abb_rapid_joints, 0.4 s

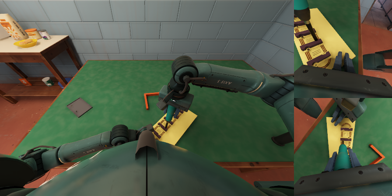R joints 79 36 -78 124 -94 100 -63, 344 -102 160, 0 -1 -100, 50 86 -1, 35. L joints 23 33 -68 126 -132 51 -18, 249 -63 27, 1 -78 -63, -100 -1 0, 9. Torso joints 350. Base. Head 0 48. Camera 107 0 517, 67 0 -74, 0 -100 0
T_ROB_R: MoveAbsJ [79.4,36.3,-78.4,124.2,-94.1,99.6,-63.2], vmax, fine, tool0;
T_ROB_R: g_MoveTo 34.6;
T_ROB_L: MoveAbsJ [22.9,33.4,-68.4,125.6,-132.1,51.3,-18.0], vmax, fine, tool0;
T_ROB_L: g_MoveTo 9.2;
Set_torso [350.5];
Set_base [0.0,0.0,0.0];
Set_head [-0.1,47.9];

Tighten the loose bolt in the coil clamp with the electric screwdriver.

T_ROB_R: MoveAbsJ [78.8,36.4,-78.8,124.2,-95.0,99.0,-63.3], vmax, fine, tool0;
T_ROB_R: g_MoveTo 0.9;
T_ROB_L: MoveAbsJ [23.0,33.4,-68.5,125.2,-132.0,51.4,-18.2], vmax, fine, tool0;
T_ROB_L: g_MoveTo 9.6;
Set_head [-0.2,47.9];
